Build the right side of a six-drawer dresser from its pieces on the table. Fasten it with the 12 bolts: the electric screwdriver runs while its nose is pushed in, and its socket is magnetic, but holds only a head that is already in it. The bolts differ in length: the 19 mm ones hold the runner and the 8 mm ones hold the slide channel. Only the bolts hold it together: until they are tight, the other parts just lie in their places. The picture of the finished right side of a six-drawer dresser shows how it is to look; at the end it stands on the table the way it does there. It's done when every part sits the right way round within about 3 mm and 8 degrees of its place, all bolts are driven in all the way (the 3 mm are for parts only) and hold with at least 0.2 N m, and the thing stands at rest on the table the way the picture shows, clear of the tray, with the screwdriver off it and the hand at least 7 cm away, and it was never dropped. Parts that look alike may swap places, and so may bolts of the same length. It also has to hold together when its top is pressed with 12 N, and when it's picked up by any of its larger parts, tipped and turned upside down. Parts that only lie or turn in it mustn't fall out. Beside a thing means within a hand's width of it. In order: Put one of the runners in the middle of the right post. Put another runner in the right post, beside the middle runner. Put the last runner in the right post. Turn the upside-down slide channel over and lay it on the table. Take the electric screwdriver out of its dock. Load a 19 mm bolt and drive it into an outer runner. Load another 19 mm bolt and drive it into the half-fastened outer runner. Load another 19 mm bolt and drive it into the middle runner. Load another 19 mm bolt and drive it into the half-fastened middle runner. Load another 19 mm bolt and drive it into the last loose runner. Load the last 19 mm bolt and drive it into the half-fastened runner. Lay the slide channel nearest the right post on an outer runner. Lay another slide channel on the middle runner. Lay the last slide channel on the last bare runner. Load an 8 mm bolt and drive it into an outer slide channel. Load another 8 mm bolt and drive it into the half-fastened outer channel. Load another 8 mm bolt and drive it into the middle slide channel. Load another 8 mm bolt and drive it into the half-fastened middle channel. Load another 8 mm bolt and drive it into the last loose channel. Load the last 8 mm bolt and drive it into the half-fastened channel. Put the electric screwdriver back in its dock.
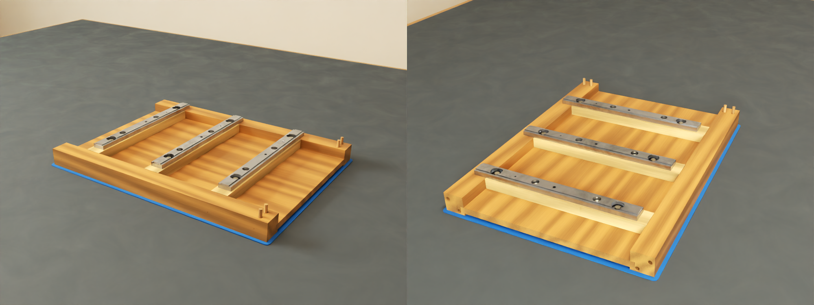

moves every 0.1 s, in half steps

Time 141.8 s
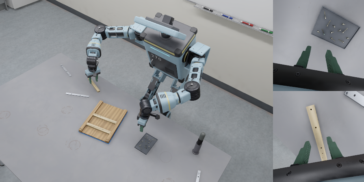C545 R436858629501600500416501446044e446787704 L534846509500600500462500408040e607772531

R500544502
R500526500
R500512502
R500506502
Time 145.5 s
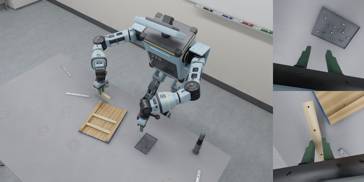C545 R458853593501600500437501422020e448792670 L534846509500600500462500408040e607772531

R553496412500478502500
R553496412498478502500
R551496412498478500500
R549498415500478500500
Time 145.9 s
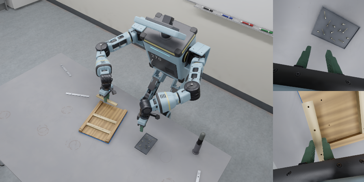C545 R469852574501600500452501412020e456792649 L534846509500600500462500408040e607772531

R544498425500482500500
R533498444498486500500
R520498466498492500500
R508500487
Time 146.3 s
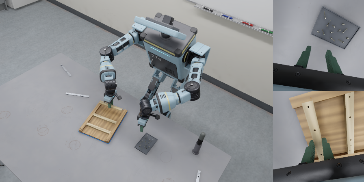C545 R477852561501600500461501408020e464792637 L535846509500600500462500408040e607772531

R502500496
hold
hold
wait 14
R498504500502498502500
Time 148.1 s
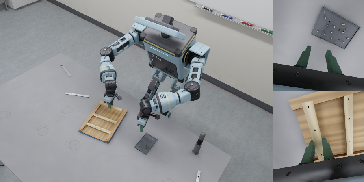C545 R477852561501600500461500408020e465792637 L534846509500600500462500408040e607772531

R494522503503498508500
R491538505503500512500
R496536503
R500522500
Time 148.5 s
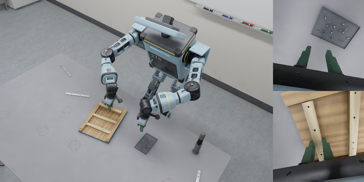C545 R476858561495600502462500408020e466794636 L534846509500600500462500408040e607772531

R504510499
R506504497
R506500499
R504500500
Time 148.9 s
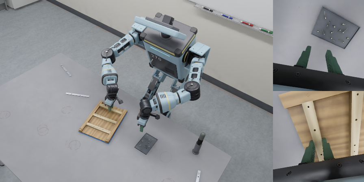C545 R477860561495600502462500408020e467795635 L534846509500600500462500408040e607772531

R502502500500500496500
R502504498499500494500
R502506498497500494500
R502506498497500494500
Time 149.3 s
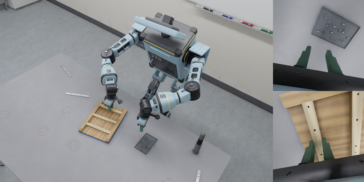C545 R477861561499600501462500408020e466795636 L534846509500600500462500408040e607772531

R500508500
R498508500498500498500
R498508500
R498508500
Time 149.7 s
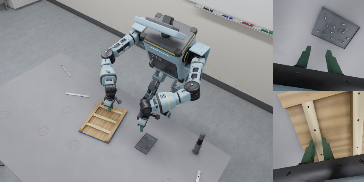C545 R476862561501600499462500408020e466796637 L535846509500600500462500408040e607772531

R498506498
R498506498
R498506498
R500506500
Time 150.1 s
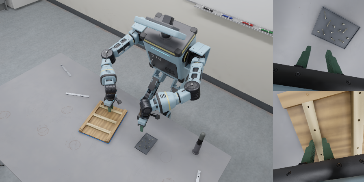C545 R476863561501600500462500408020e467797637 L535846509500600500462500408040e607772531

R500508502
R501508504
R500508502
hold
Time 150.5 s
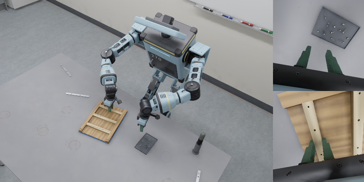C545 R476863561501600499462499408020e466797637 L535846509500600500462500408040e607772531

R500508500
hold
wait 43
R500508500500500500520
R500506500
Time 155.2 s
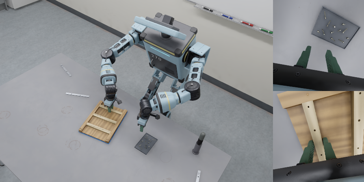C545 R477863561501600499462500408032e466797637 L535846509500600500462500408040e607772531

hold
R500498502
hold
R500486500
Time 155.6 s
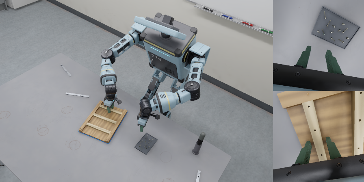C545 R477863561501600499462500408040e466797637 L534846509500600500462500408040e607772531

R500470498
R498448498
R498432498
R500438500
